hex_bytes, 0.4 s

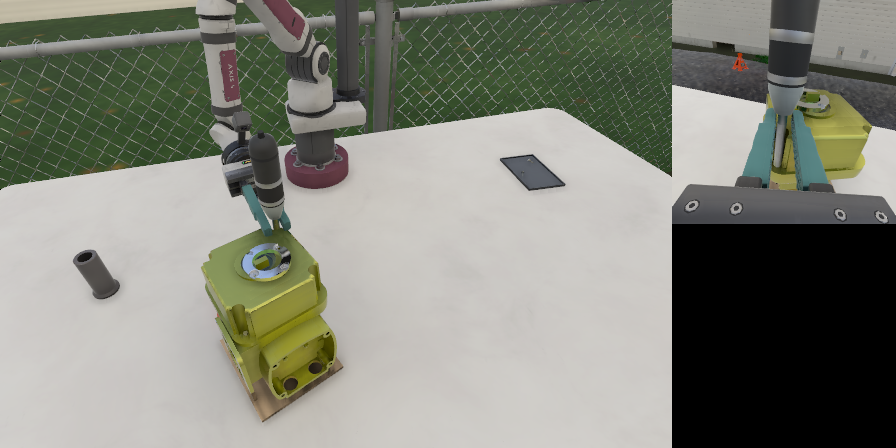R -102 355 415, 43 15 -89, -90 0 -44, 17. Camera 561, -2 65 76, 100 4 0

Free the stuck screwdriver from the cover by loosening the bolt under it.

7FA8137F76BD7FB82ECA8
